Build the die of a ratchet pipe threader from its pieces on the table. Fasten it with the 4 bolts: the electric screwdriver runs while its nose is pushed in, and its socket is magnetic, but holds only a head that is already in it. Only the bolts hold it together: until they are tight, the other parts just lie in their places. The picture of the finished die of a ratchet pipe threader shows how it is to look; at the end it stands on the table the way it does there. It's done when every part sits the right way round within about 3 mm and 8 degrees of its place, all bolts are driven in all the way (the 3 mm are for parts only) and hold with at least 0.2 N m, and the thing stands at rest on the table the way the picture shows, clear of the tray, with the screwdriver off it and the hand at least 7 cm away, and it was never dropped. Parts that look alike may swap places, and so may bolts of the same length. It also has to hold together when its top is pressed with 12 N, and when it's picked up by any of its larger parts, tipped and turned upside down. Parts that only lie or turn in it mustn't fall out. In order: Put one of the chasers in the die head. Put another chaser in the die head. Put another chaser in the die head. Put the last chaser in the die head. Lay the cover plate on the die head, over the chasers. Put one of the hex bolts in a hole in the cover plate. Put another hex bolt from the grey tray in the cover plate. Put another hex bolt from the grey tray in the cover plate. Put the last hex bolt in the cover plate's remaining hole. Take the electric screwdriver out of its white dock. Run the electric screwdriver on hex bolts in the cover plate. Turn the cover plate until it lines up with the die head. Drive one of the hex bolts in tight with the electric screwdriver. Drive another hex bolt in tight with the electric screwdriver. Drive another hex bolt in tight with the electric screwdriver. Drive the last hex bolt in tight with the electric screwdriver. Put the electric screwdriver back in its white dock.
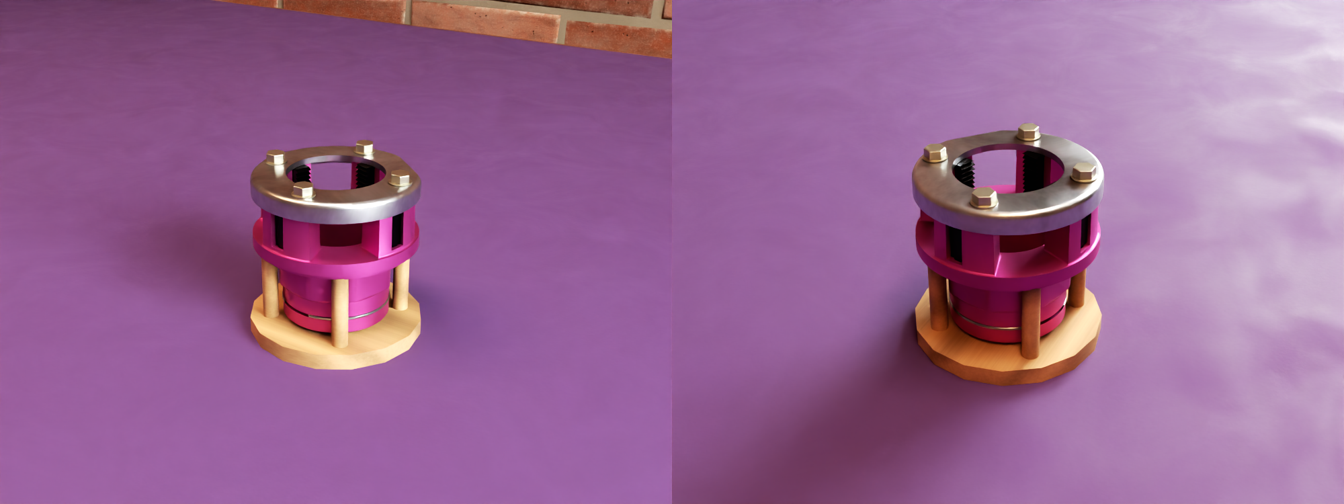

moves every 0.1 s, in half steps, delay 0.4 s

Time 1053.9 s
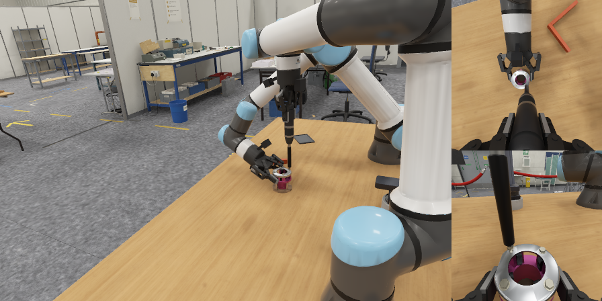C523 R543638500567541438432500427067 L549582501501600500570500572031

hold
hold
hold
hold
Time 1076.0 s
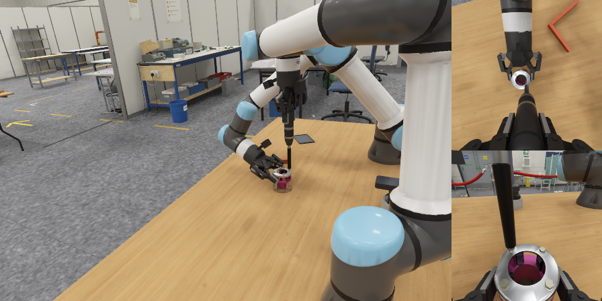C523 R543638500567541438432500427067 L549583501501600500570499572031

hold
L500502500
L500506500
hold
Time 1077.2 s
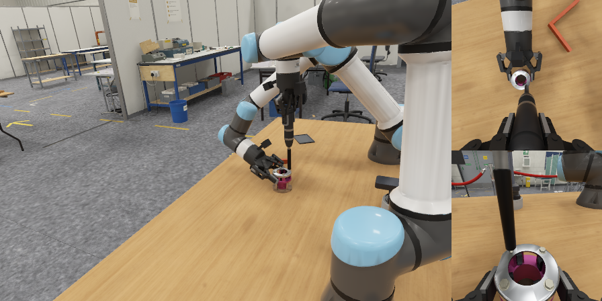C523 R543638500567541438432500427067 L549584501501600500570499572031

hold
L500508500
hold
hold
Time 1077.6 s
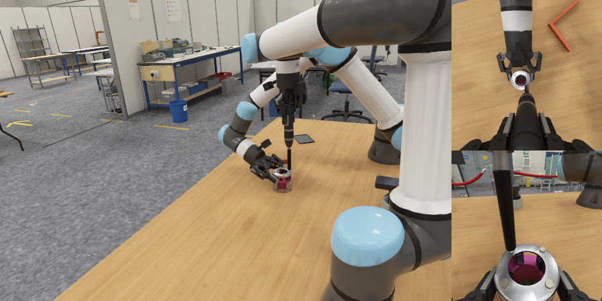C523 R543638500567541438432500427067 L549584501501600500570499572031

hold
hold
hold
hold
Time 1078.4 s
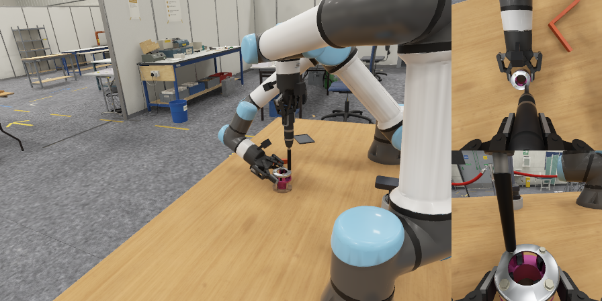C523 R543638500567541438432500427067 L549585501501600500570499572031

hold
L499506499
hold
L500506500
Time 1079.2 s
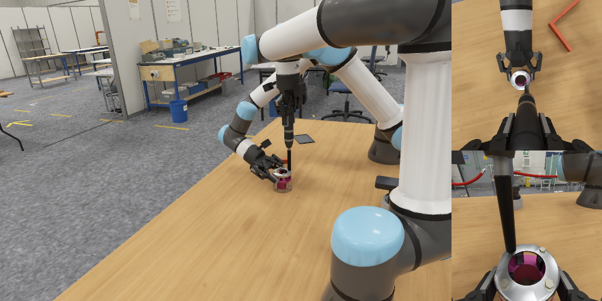C523 R543638500567541438432500427067 L549585501501600500570499572031

hold
hold
hold
hold
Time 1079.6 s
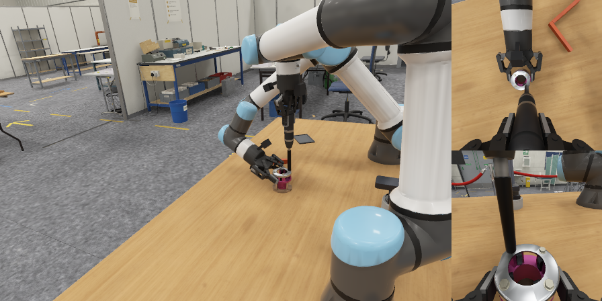C523 R543638500567541438432500427067 L549585501501600500570499572031

hold
L500508500
hold
hold
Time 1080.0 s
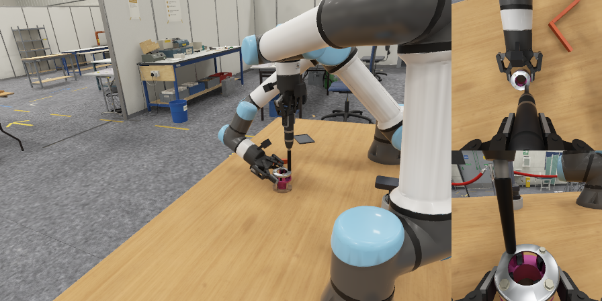C523 R543638500567541438432500427067 L549586501501600500570499572031

hold
hold
hold
hold
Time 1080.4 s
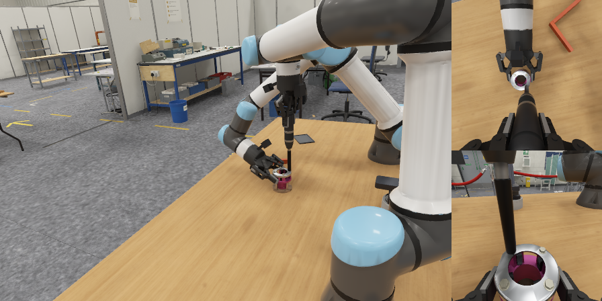C523 R543638500567541438432500427067 L549586501501600500569499572031

hold
hold
hold
hold
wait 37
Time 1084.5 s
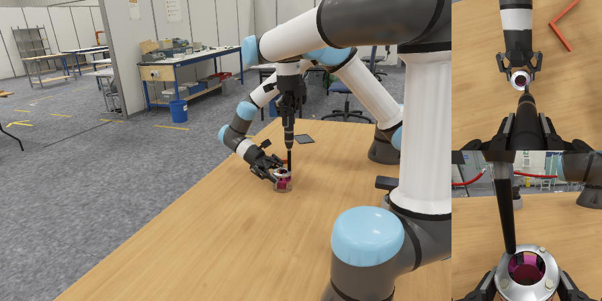C523 R543638500567541438432500427067 L549586501501600500570499572031

hold
hold
hold
hold
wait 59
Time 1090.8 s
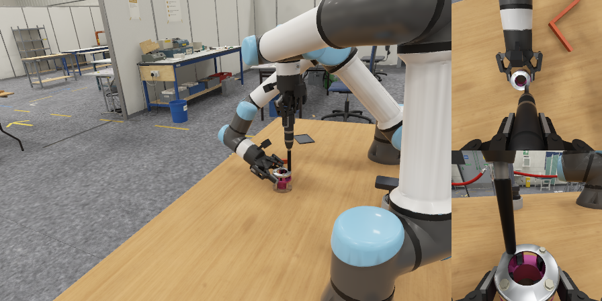C523 R543638500567541438432500427067 L549586501501600500570499572031

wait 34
L500504497
L501496499
L501488499
L500482500
L500470500
L499462501
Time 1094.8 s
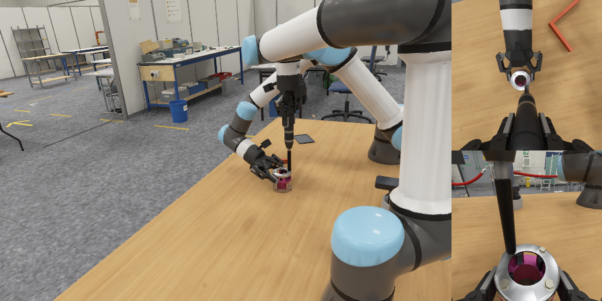C523 R543638500567541438432500427067 L549585501501600500570499572031

R500500500500500500518 L493458493
L483454475
L471454452
L463460432500498500500
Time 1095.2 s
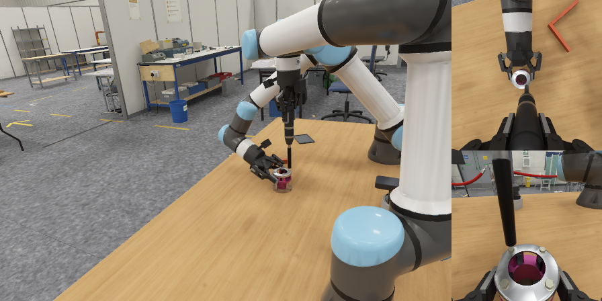C523 R543638500567541438432500427067 L549580501501600500570499572031

L454468421
L448474416499498501500
R496498504 L445478416499496501500
R483490517 L445478416499494501500
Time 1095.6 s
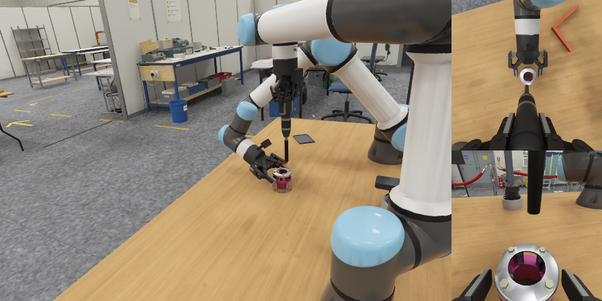C523 R543638500567541438432500427085 L543571491501600500569499572031

R473482527 L445480413497494500500
R471480530 L445486413
R471482527 L447492414499496501500
R471482527 L448490413499494501500
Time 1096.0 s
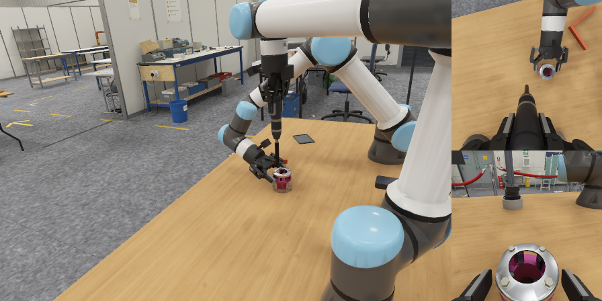C523 R541637502567541438432500427085 L532566472501600501567499574031

R468480530 L447488411499494501500
R461474537 L443488410499494501500
R455466540 L443490410499494501500
R454456541 L445490413
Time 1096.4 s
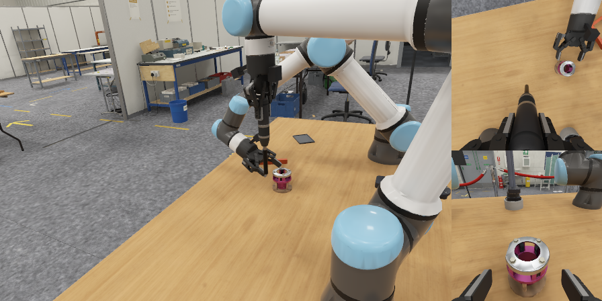C523 R534633508567541438432500427085 L520564453501600501565499576031

R457452541 L445490413497496500500
R466458537 L447490414497494500500
R475468529 L447492414499494501500
R480474520 L448492413497494503500
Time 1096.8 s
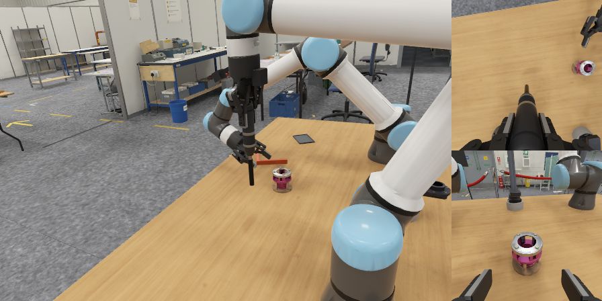C523 R525625517567542438432500427085 L508562433501600502562498578031

R487484513 L445494413497494500500
L444496414497496500500
L441496411499496501500
L443496410499494501500
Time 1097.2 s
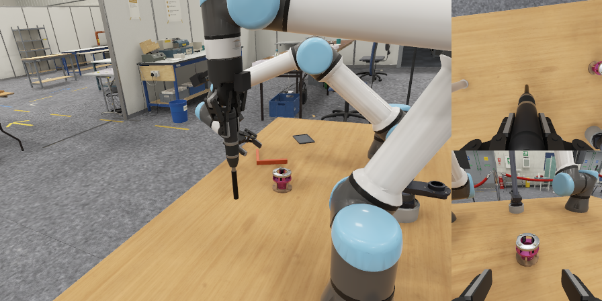C523 R518617524566542438432500427085 L497560414500600501558499581031

L445496413497494500500
L445498413497494500500
L445498413499494501500
L445500410499496501500
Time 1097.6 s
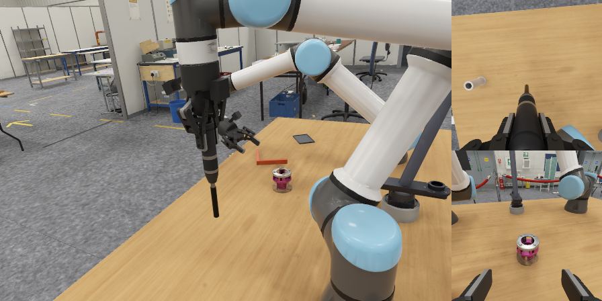C523 R518617524567541438432500427085 L485560395500600501555499583031

L444504409499496501500
L444508414497496500500
L448512421497496500500
L454516430
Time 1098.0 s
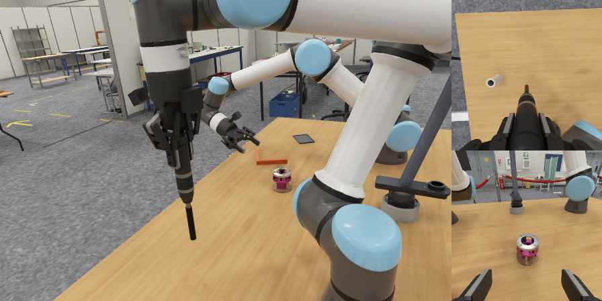C523 R518617524567541438432500427085 L473560376500600501552499585031

L464520442
L470522454
L477522466499498501500
L487524479
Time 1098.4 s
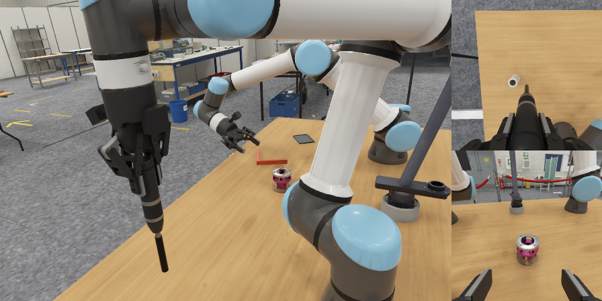C523 R518617524567541438432500427085 L462562358500600501550500587031

L493520490
L497508497500500500500
hold
L500498500
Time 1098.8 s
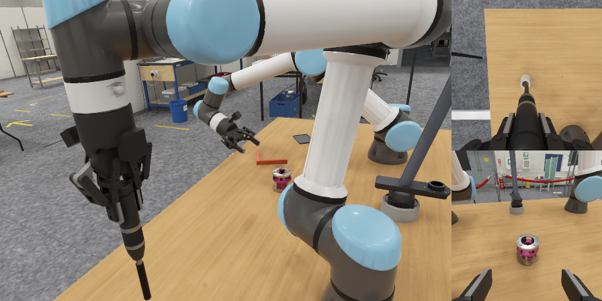C523 R518617524567541438432500427085 L457568350499600500549500587031

hold
hold
R500498500
hold
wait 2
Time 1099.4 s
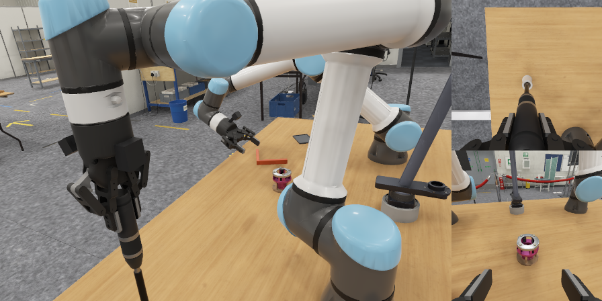C523 R518617524567541438432500427085 L457569350499600500549500587031

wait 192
L503506500
L503516500
L503524500
L501530501
L501536501
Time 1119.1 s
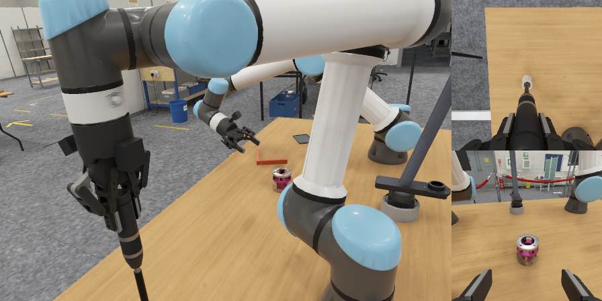C523 R518616524567541438432500427085 L457569350499600500549500587031

L500540500
L500546500
L499552499
L500552497
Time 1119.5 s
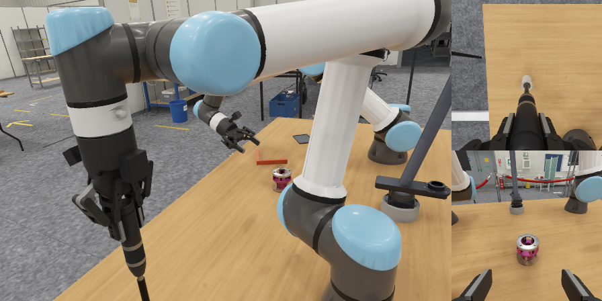C523 R518616524567541438432500427085 L457576350500600500549500587031

L500550497
L501542499
L504534501
L501526501
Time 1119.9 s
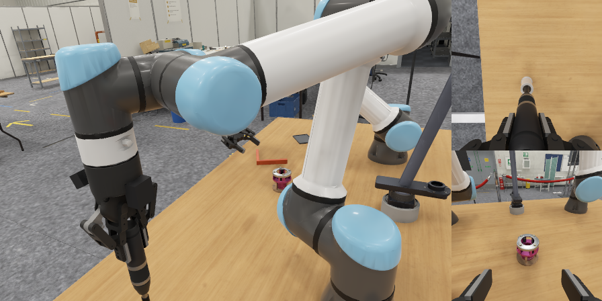C523 R518616524567541438432500427085 L457587350500600501549500587031

L499522501
L501518501
L501514501
L500510500
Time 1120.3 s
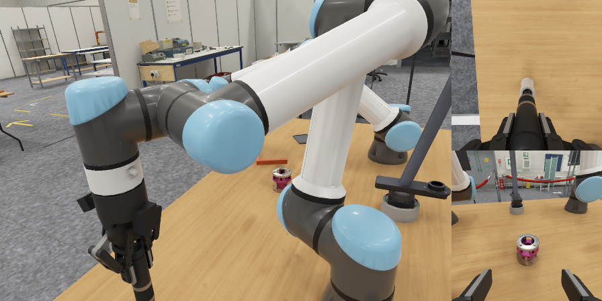C523 R518616524567541438432500427085 L458596350500600500549500587031

L500508500
L500504500
hold
hold
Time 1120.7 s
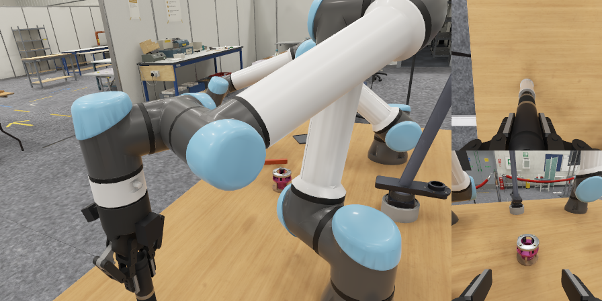C523 R518616524567541438432500427085 L458600350499600500549500587031

hold
hold
hold
hold
hold
